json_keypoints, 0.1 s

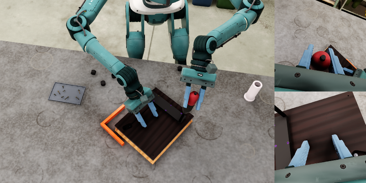R 648 -137 826, 47 38 -80, 63 -78 0, 56. L 700 -4 1003, 75 -27 -61, -26 -96 11, 33. Base. Camera 1154 -239 1830, -54 6 -84, 10 100 0
{"right": {"points": [591.8, -182.2, 921.6, 623.7, -107.1, 825.7, 671.8, -166.2, 825.7]}, "left": {"points": [609.9, 28.0, 1075.9, 692.9, -29.4, 1005.8, 706.5, 21.6, 1000.2]}, "base": [0.0, 0.0, 0.000]}

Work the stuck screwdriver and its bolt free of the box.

{"right": {"points": [593.2, -185.2, 905.6, 622.8, -112.8, 807.0, 670.4, -172.1, 807.0]}, "left": {"points": [612.5, 28.2, 1072.9, 699.1, -16.1, 1001.1, 706.6, 12.4, 998.7]}}
